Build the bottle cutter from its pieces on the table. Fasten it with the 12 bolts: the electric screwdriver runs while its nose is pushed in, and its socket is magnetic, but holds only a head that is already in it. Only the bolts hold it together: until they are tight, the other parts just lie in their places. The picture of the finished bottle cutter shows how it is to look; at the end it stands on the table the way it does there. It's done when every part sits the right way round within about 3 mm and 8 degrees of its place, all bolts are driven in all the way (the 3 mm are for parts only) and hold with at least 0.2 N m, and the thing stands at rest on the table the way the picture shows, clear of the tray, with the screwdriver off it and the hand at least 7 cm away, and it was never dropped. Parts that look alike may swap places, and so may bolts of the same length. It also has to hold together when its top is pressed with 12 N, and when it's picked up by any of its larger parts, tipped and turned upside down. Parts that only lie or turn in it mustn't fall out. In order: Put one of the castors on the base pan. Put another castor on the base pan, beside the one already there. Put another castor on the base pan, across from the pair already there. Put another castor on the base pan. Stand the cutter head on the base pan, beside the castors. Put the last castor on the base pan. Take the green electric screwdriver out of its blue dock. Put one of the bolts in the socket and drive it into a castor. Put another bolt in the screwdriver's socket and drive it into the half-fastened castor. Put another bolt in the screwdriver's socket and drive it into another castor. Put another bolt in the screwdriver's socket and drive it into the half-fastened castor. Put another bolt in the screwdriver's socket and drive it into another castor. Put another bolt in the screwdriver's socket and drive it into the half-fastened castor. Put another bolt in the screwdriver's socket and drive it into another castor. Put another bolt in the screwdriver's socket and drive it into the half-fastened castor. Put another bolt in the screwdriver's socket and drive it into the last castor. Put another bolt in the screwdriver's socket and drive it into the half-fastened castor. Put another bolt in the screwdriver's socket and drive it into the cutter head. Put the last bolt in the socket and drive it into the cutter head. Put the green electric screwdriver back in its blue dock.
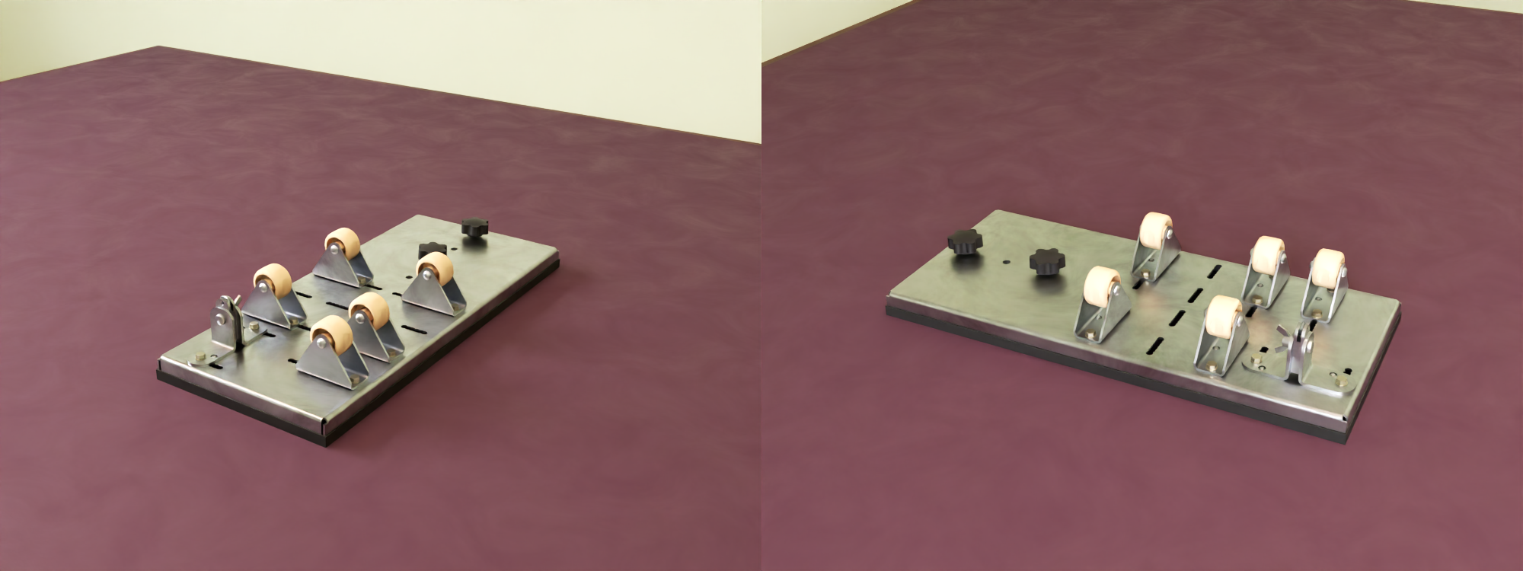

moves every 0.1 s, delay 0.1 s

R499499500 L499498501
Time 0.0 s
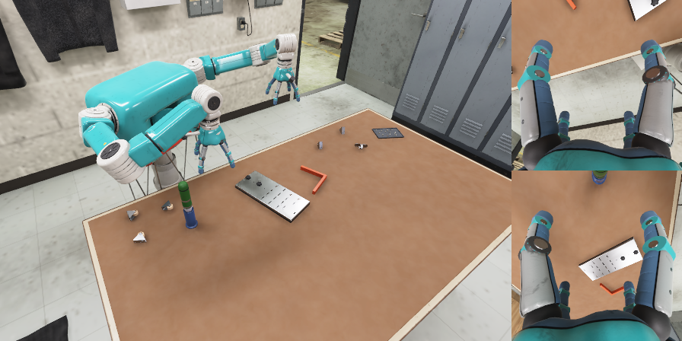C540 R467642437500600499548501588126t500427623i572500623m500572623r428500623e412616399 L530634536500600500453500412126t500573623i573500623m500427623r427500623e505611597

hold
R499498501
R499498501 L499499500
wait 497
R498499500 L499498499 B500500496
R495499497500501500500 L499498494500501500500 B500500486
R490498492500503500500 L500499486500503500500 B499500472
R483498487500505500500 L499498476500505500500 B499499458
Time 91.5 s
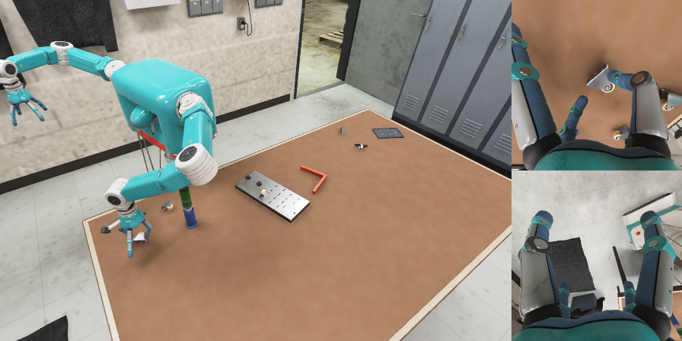C540 R248656533500600501593500462126t500427623i572500623m500572623r428500623e270610601 L395708410500600500400500493041t500527624i596500609m500473623r408500612e460623406

L498508514
L499510508
L500509503
L500507501
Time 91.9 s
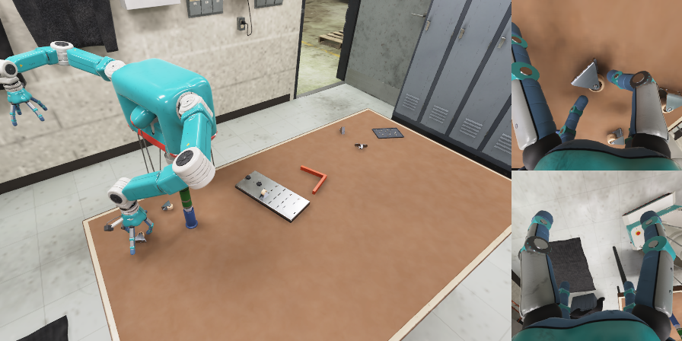C540 R248656533500600501593500462126t500427623i572500623m500572623r428500623e270610601 L394713415500600500400500493041t500527624i596500609m500473623r408500612e458626405

L500505500
L500503501
L500501501
hold
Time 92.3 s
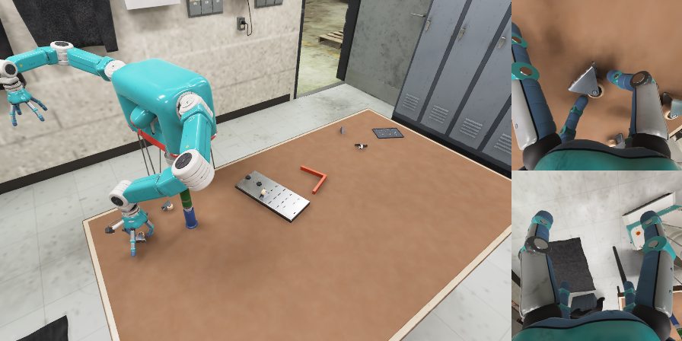C540 R248656533500600501593500462126t500427623i572500623m500572623r428500623e270610601 L393715415500600500400500493041t500527624i596500609m500473623r408500612e457628405

L501498500
Lt500494500m500506500
hold
Lt500494500m500506500
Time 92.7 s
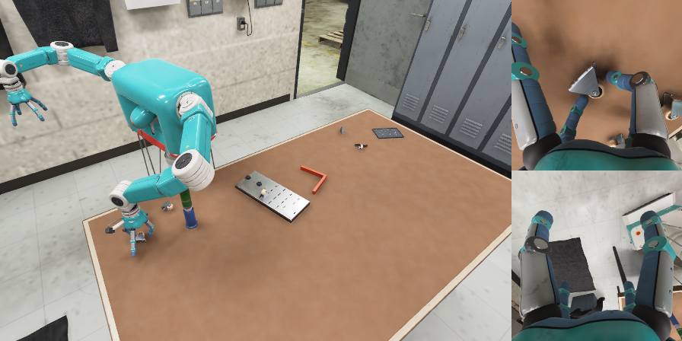C540 R248656533500600501593500462126t500427623i572500623m500572623r428500623e270610601 L394716415500600500400500493036t500524624i596500609m500475624r408500612e457628405

Lt500494499m500506499
Lt500494500m500506500
Lt500494500m500506500
Lt500495500m500505500
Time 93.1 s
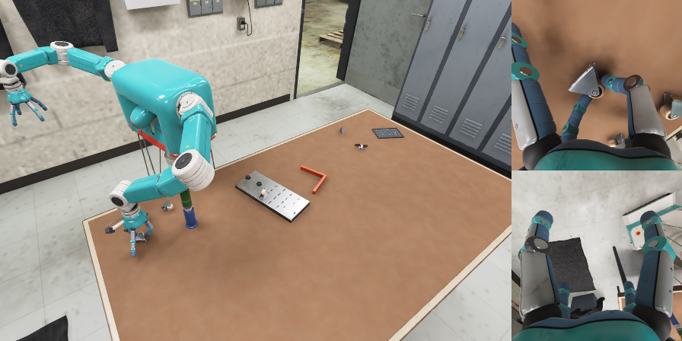C540 R248656533500600501593500462126t500427623i572500623m500572623r428500623e270610601 L394715415500600500400500493022t500517624i596500609m500482623r408500612e457628405

Lt500498499m500502499
Lt500496498i498500501m500506497r497500497
Li497500503r499500499
Lt500495498i495500504m500507497
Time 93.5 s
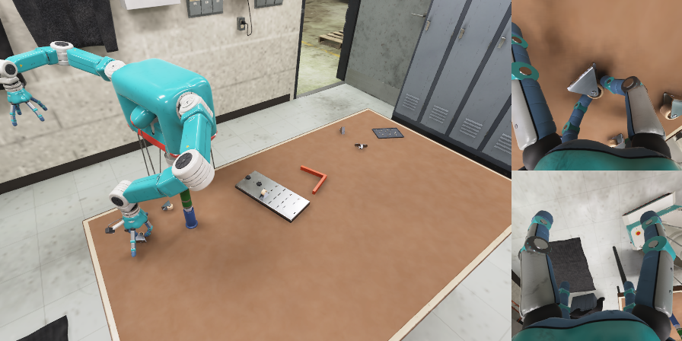C540 R248656533500600501593500462126t500427623i572500623m500572623r428500623e270610601 L394715415500600500400500493019t500516624i595500610m500483623r408500612e457628405

Li495500504r501500500
hold
Li496500503
Li496500503
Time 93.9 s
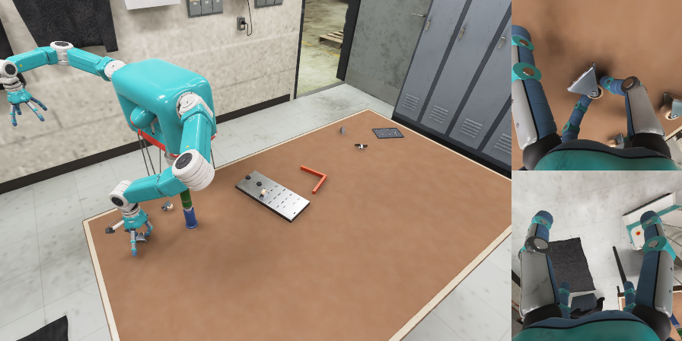C540 R248656533500600501593500462126t500427623i572500623m500572623r428500623e270610601 L394715415500600500400500493018t500515624i590500613m500483623r412500615e457628405

hold
hold
hold
hold
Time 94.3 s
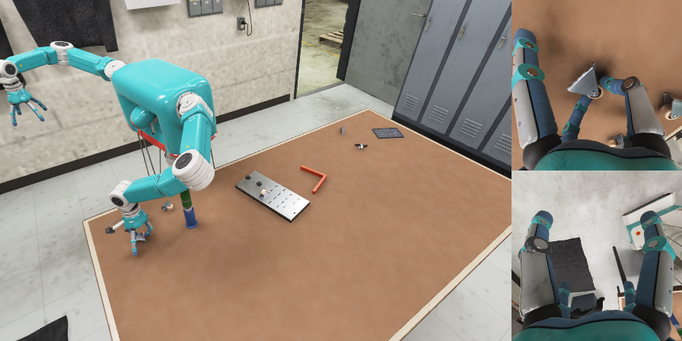C540 R248656533500600501593500462126t500427623i572500623m500572623r428500623e270610601 L394715415500600500400500493018t500515624i587500616m500483623r413500616e457628405

R501498501
hold
hold
hold
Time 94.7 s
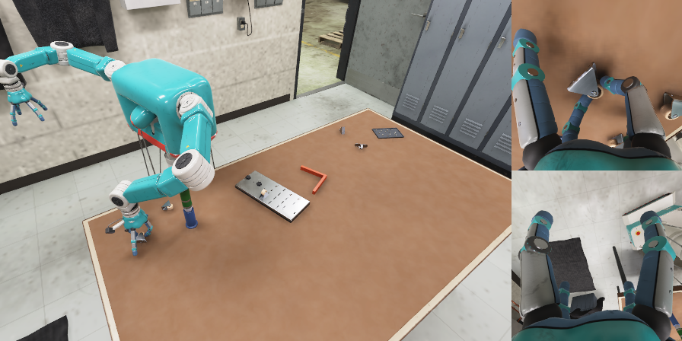C540 R248656533500600501593500462126t500427623i572500623m500572623r428500623e270610601 L394715415500600500400500493018t500515624i587500616m500483623r413500616e457628405

hold
hold
hold
hold
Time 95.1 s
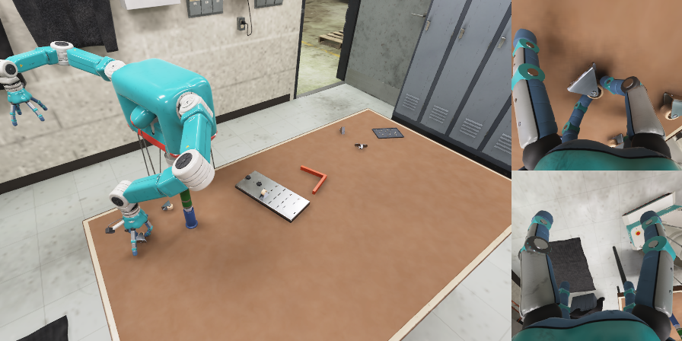C540 R248656533500600501593500462126t500427623i572500623m500572623r428500623e270610601 L394715415500600500400500493018t500515624i587500616m500483623r413500616e457628405

hold
hold
hold
hold
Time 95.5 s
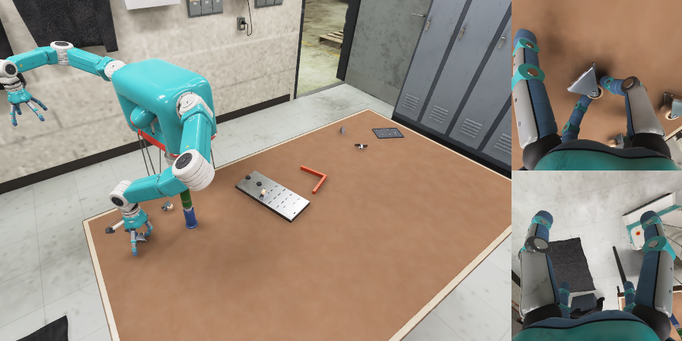C540 R248656533500600501593500462126t500427623i572500623m500572623r428500623e270610601 L394715415500600500400500493018t500515624i587500616m500483623r413500616e457628405

L500493501
L500484501
L500473500
L500466500
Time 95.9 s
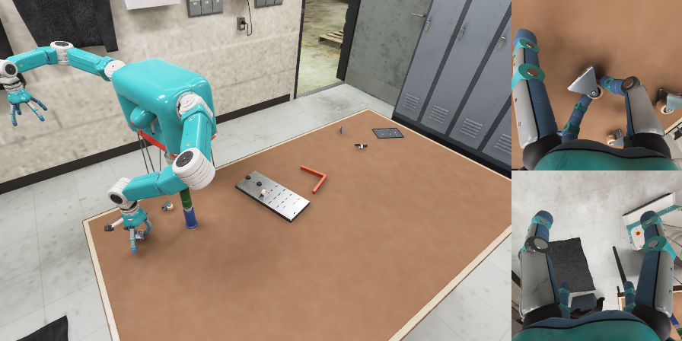C540 R248656533500600501593500462126t500427623i572500623m500572623r428500623e270610601 L394711415500600500400500492018t500515624i587500616m500483623r413500616e458627405

L500462501e506478502
Re500503499 L500460500
L501460500e507479503
L501461501
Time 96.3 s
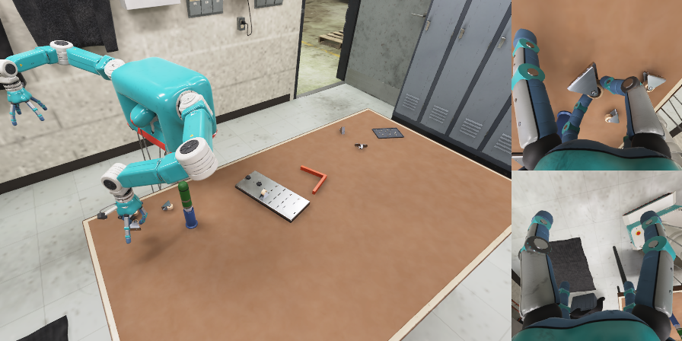C540 R248657533500600501593500462126t500427623i572500623m500572623r428500623e270610601 L394696415500600500400500493018t500515624i587500616m500483623r413500616e461619406

L499458500
L501461502
L501461501
L500461500
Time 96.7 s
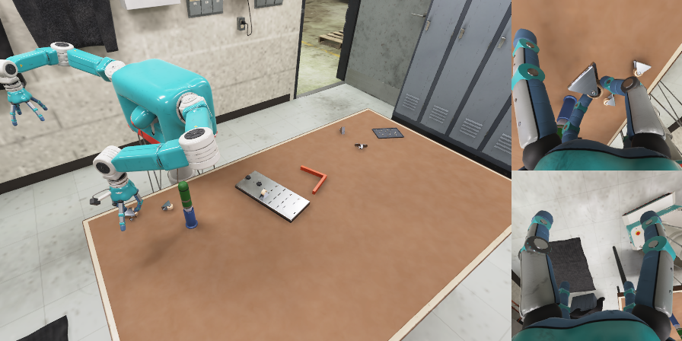C540 R248656533500600501593500462126t500427623i572500623m500572623r428500623e270611601 L394679415500600500400500493018t500515624i587500616m500483623r413500616e464611408

L500460500
L501459500
L501460500e503483506
L500461500
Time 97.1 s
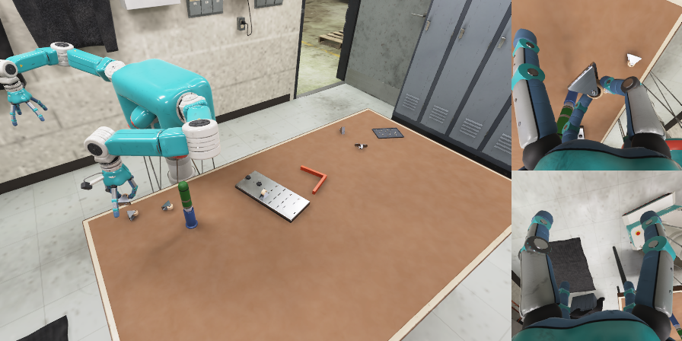C540 R248656533500600501593500462126t500427623i572500623m500572623r428500623e270611601 L394662415500600500400500493018t500515624i587500616m500483623r413500616e466604410

L500464500
L501469500
L501477501
L501484501
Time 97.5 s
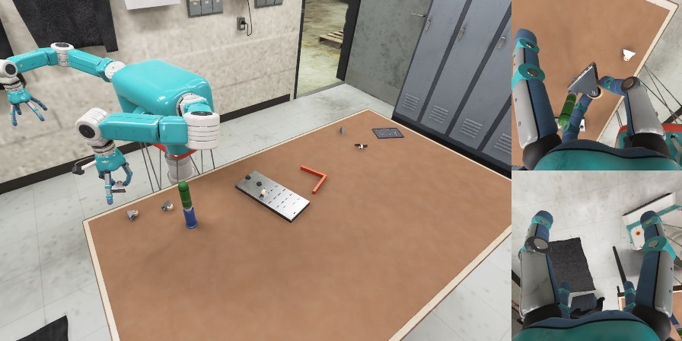C540 R248656533500600501593500462126t500427623i572500623m500572623r428500623e270612601 L394648414500600500400500493018t500515624i587500616m500483623r413500616e466599412

L500490500
L500493500
hold
hold
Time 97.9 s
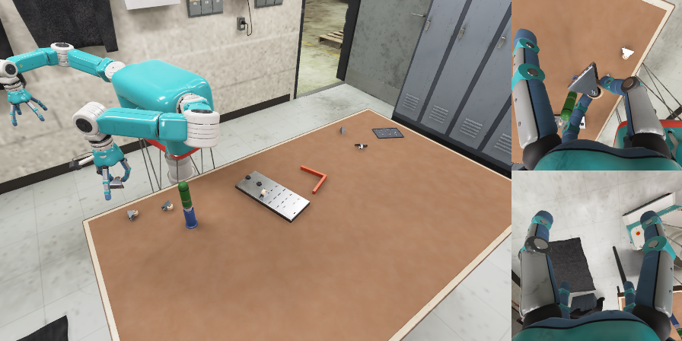C540 R248656533500600501593500462126t500427623i572500623m500572623r428500623e270612601 L394645414500600500400500492018t500515624i587500616m500483623r413500616e466597412

Lm500506498
hold
hold
hold
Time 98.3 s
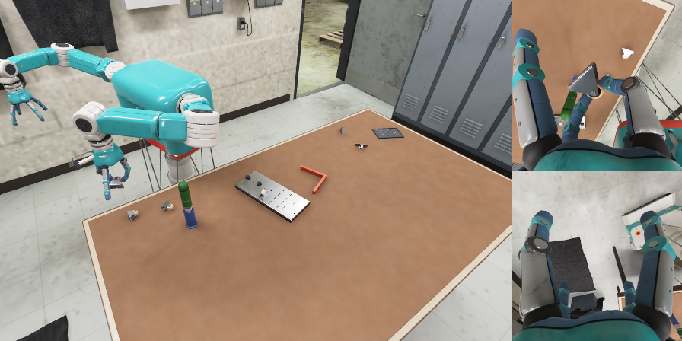C540 R248656533500600501593500462126t500427623i572500623m500572623r428500623e270612601 L393645414500600500400500493018t500515623i587500616m500483624r413500616e466597412

R500498500 L502498501 B500499503
R501498495500499500500e499498495 L505498500500499500500 B500499511
R501498488500497500500 L511498500500497500500 B499499523
R503498481500496500500 L518498500500496500500 B499500533
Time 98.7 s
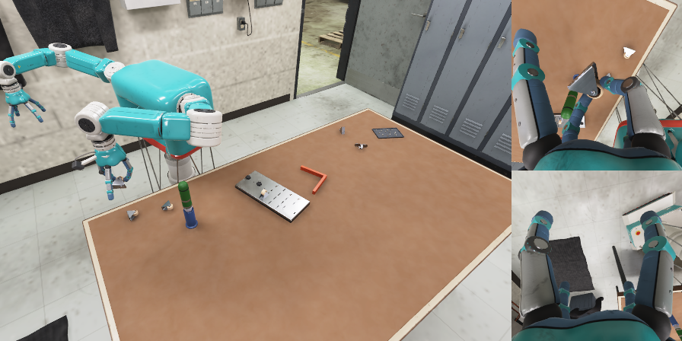C540 R248656528500600501594500465126t500427623i572500623m500572623r428500623e269611599 L397645414500600501401500489018t500515623i587500616m500483624r413500616e468597413

R505498477500496500500 L521498500500496501500 B499501541
R505499476500496500500 L519499500500496500500 B498502550
R506499476500496500500 L520499500500496500500 B498503560
R508498479500496500500 L520498502500496500500e518497511 B499505565
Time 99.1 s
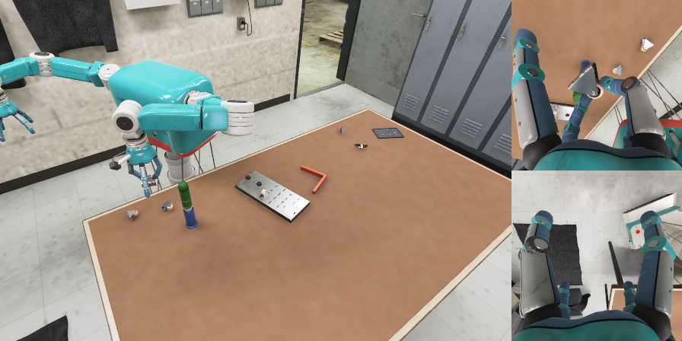C540 R253656499500600501599500484126t500427623i572500623m500572623r428500623e260614575 L421645417500600500404500470018t500515623i587500616m500483624r413500616e489598427

R509499482500496500500 L518498502500496500500 B499507571
R509499484500497500500 L515499501500497500500 B498509576
R510499487500497500500 L514499503500498500500 B498511578
R509498490 L512498503500498500500 B498514580
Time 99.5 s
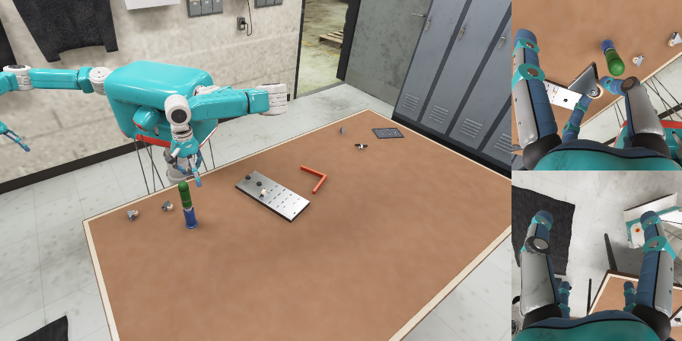C540 R268656464500600501600500510126t500427623i572500623m500572623r428500623e255615538 L451645427500600500415500447018t500515623i587500616m500483624r413500616e514597454

R509499493 L510498502 B499516582
R508499496499499500500 L508498501 B499518582
R507498499 L506499499 B499521576
R500498505500501500500 L501499497500501499500m500507497 B500523569
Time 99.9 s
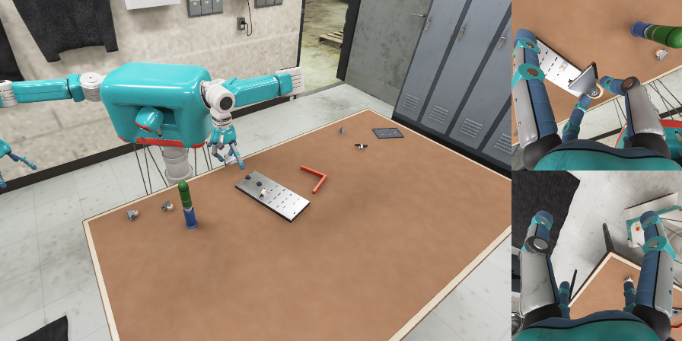C540 R291656433500600500594500535126t500427623i572500623m500572623r428500623e259615501 L478645444499600500431500427018t500515623i587500616m500483624r413500616e531598488

R496499509500503500500 L497498494500502499500 B500525561
R493499511500504500500 L495498490500503500500 B499528550
R488498514500504500500 L493498488500504500500 B499530541
R488498514500503500500 L493498490500504500500 B499532538
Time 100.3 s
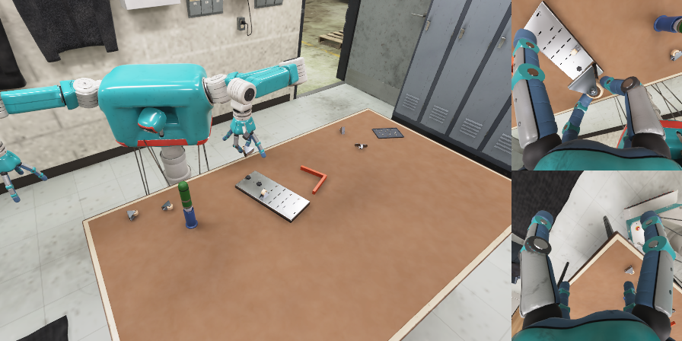C540 R308656418500600500588500547126t500427623i572500623m500572623r428500623e265615477 L491645456500600500443500418018t500515623i587500616m500483624r413500616e536598512

R491499511500503500500 L496499490500503500500 B498533527
R488499512500504500500 L493499488500504500500 B498534517
R486498515500504500500 L491497491500504500500 B498535514
R488498513500503500500 L493498491499503500500
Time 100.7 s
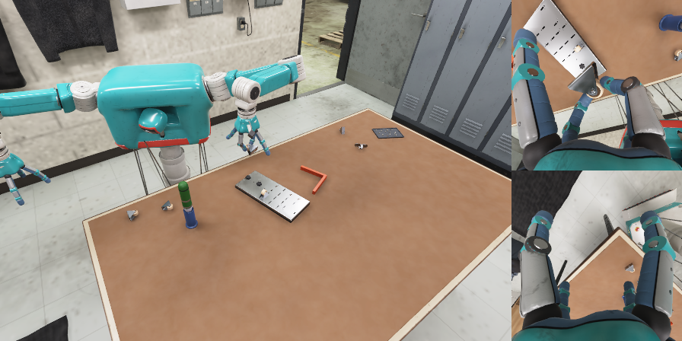C540 R312656416500600500587500550126t500427623i572500623m500572623r428500623e266613471 L494644458500600500445500417018t500515623i587500616m500483624r413500616e536598517

R488498510500503500500 L492499489500503500500
R489498509500503500500 L493498492500503500500
R494498506 L496498496
R498498503500501500500 L499498499
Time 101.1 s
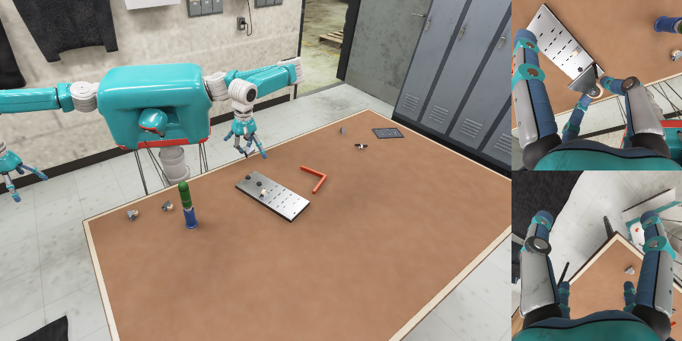C540 R307656420499600500589500546126t500427623i572500623m500572623r428500623e263612475 L492645454500600500441500419018t500515623i587500616m500483624r412500616e534598513

hold
L499498500
L499498501
hold
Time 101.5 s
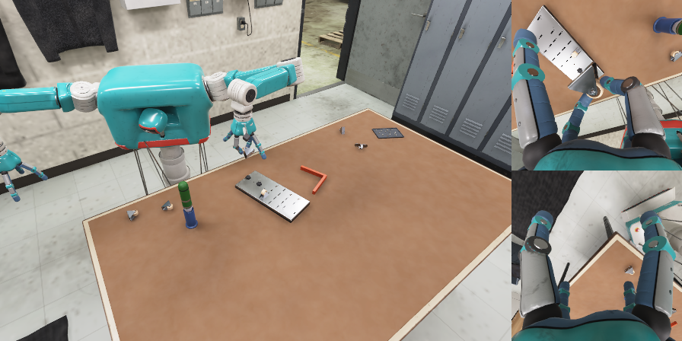C540 R307656420499600500589500546126t500427623i572500623m500572623r428500623e262612476 L491645453500600500441500419018t500515623i587500616m500483624r412500616e534598512

B500500500
hold
R500500499
R503498499500499500500 L507502507500499500500
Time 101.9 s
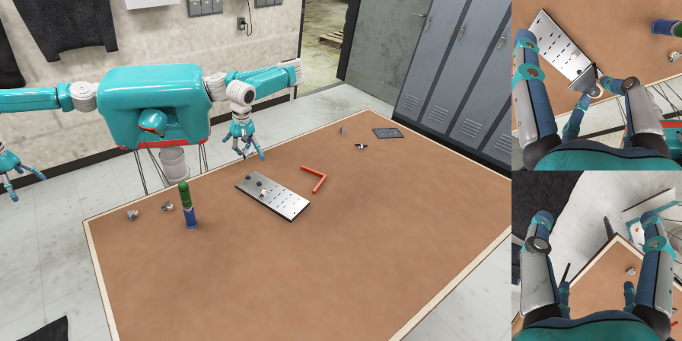C540 R306656420500600501589500545126t500427623i572500623m500572623r428500623e262611477 L491645451500600501440500420018t500515623i587500616m500483624r412500616e534598510

R503497501 L513508511
R501498501 L520517510
R498499501 L526524510
R498499502500501500500 L531528514
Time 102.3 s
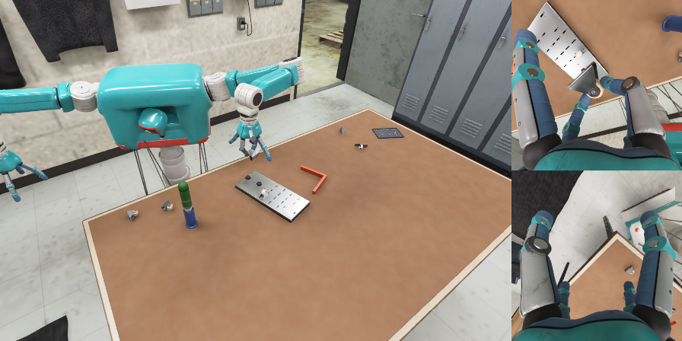C540 R307656419500600500589500546126t500427623i572500623m500572623r428500623e263612475 L498650456500600500442500419018t500515623i587500616m500483624r412500615e536600516

L533530516
R498499503 L533531515
L534532515500499500500
L535532516
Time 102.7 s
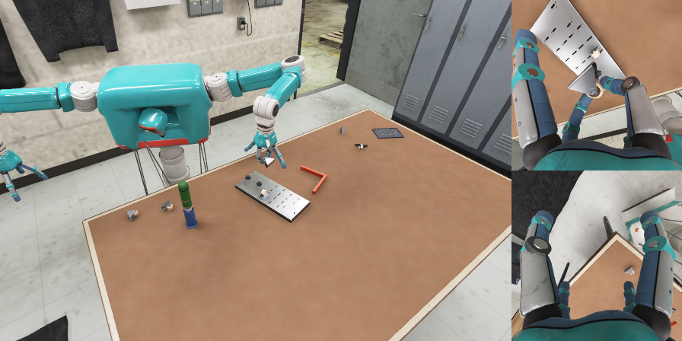C540 R307656420500600500589500546126t500427623i572500623m500572623r428500623e262612476 L512664463499600500442500419018t500515623i587500616m500483624r412500615e539603528

L535531517
L535531517
R500498500 L536531516499499500500
L536532517
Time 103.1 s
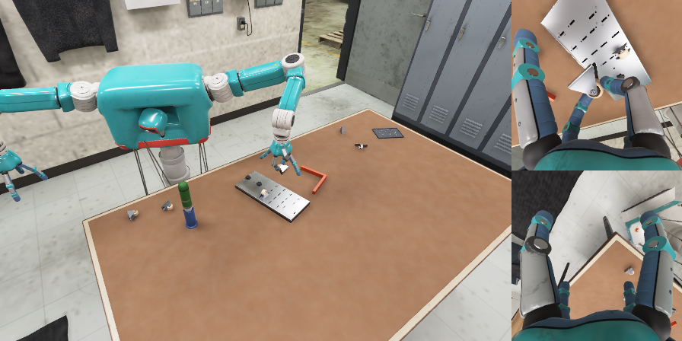C540 R307656420500600500589500546126t500427623i572500623m500572623r428500623e262612476 L527679470499600500443500418018t500515623i587500616m500483624r412500615e540605537

L535532517
L535531516500499499500
L536531516
L535530516
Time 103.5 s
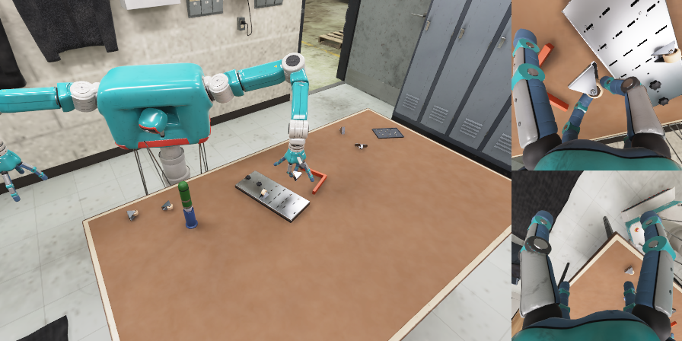C540 R307656420500600500589500546126t500427623i572500623m500572623r428500623e262612476 L543694477500600500444500417018t500515623i587500616m500483623r412500615e541606541

L534530516
L530527515500499500500
L524522512
L515516508
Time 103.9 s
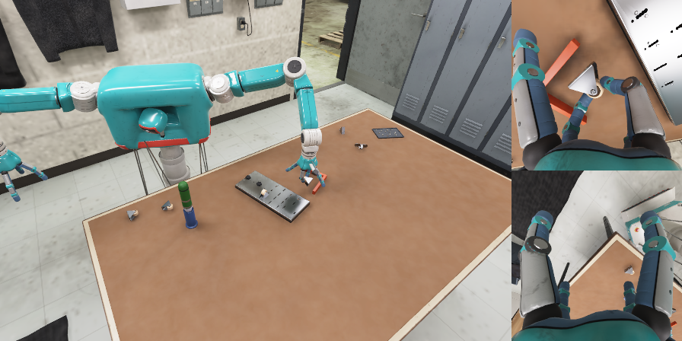C540 R307656420500600500589500546126t500427623i572500623m500572623r428500623e262612476 L557707483499600500445500417018t500515623i587500616m500483623r412500615e542609540

L506511504
L502507501
L500504500
L500501500
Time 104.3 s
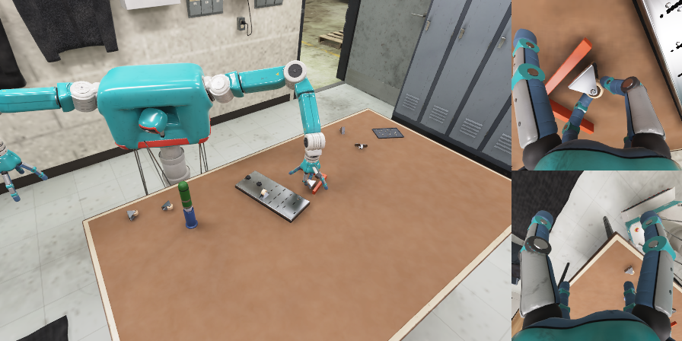C540 R307656420500600500589500546126t500427623i572500623m500572623r428500623e262612476 L560712485500600500445500417018t500515623i587500616m500483623r412500615e542612538

hold
hold
hold
hold
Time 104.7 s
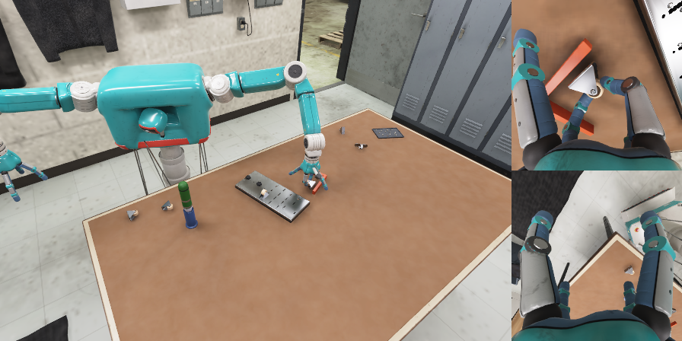C540 R307656420500600500589500546126t500427623i572500623m500572623r428500623e262612476 L560712484500600500445500417018t500515623i587500616m500483623r412500615e542612538

hold
hold
hold
hold
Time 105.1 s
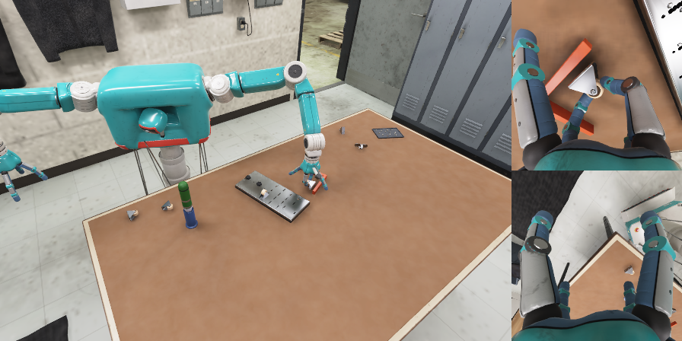C540 R307656420500600500589500546126t500427623i572500623m500572623r428500623e262612476 L560712484500600500445500417018t500515623i587500616m500483623r411500615e542612538

hold
hold
hold
hold
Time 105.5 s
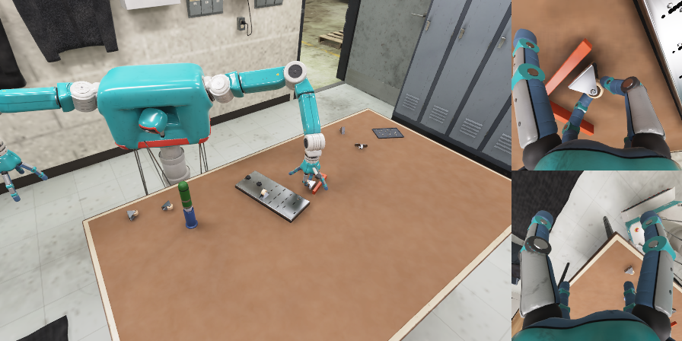C540 R307656420500600500589500546126t500427623i572500623m500572623r428500623e262612476 L560712484500600500445500417018t500515623i587500616m500483623r411500615e542612538

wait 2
L501500500
L503503499e500501494
L505504498
L505501496
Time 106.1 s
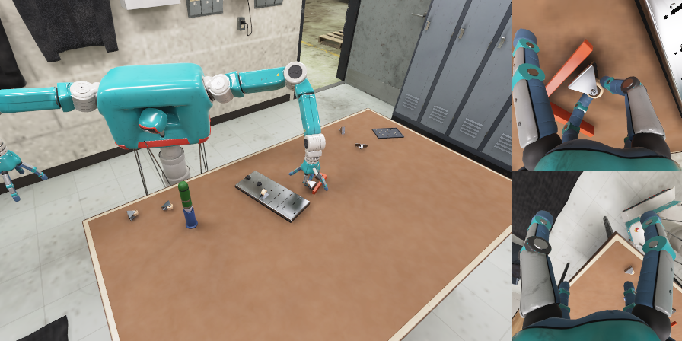C540 R307656420500600500589500546126t500427623i572500623m500572623r428500623e262612476 L560713484500600500445500417018t500515623i587500616m500483623r411500615e542613537

L503498498
L502494499
L502492499
L502492499
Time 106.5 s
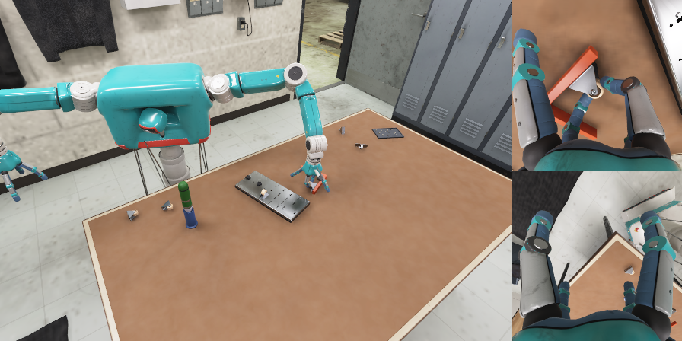C540 R307656420500600500589500546126t500427623i572500623m500572623r428500623e262612476 L562713483500600500445500417018t500515623i587500616m500484623r411500615e542613535

L503492499
L503492498
L503493498
L503494498
